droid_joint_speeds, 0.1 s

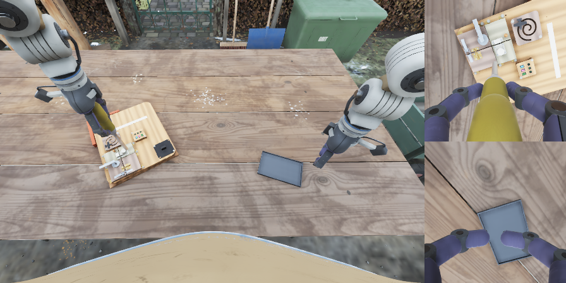R joints 103 48 -114 117 -73 0 17, 339 -319 117, -1 0 -100, -77 64 0, 11, tips 0 -14 130, 0 13 131. L joints 117 36 -119 102 -74 17 -13, 402 295 194, -1 1 -100, 97 24 -1, 22, tips 0 19 145, 0 -20 146. Torso joints 496. Base. Head 0 57. Camera 92 0 592, 54 0 -84, 0 -100 0

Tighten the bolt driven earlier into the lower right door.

[0.00, 0.00, 0.00, 0.00, 0.00, 0.00, 0.00, 0.91, 0.000, 0.000, 0.000, 0.000, 0.000, 0.000, 0.14, 0.56, -0.10, 0.27, -0.10, -0.06, -0.31, 0.94, 0.000, 0.000, 0.000, 0.000, 0.000, 0.000, 0.000, 0.000, 0.000, 0.00, 0.00, 0.00]
